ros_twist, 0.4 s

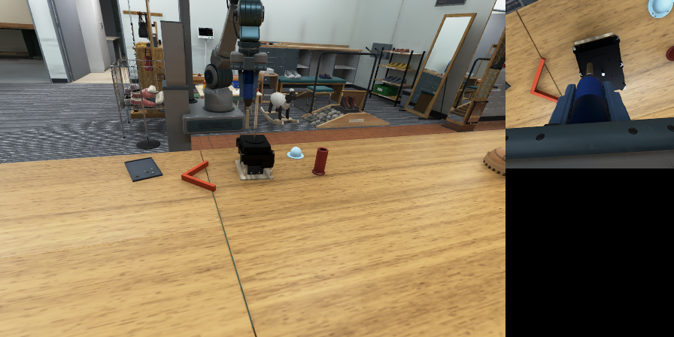R 66 -498 273, 3 1 -100, 96 -26 3, 33. Base. Camera -184 -1333 458, 28 84 -47, 95 -29 6

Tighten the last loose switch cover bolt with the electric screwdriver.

twist: {linear: {x: -0.039, y: 0.059, z: -0.063}, angular: {x: -0.04, y: 0.06, z: -0.37}}
gripper: {position: 0.023}
cmd_vel: {linear: {x: 0.000, y: 0.000}, angular: {z: 0.000}}
